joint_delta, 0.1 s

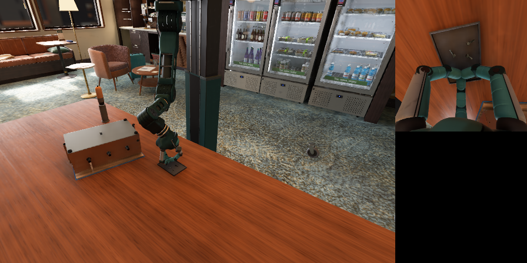R joints -47 18 78 40 -105 82, 290 326 12, 0 0 -100, 89 -46 0, 1, tips 0 -8 135, 7 4 135, -8 5 135. Torso joints 689. Base. Camera 619 1033 616, -49 -71 -50, -83 56 1

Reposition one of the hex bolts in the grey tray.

R501486523504536572499t500507495i492495494m507494494 B500500500
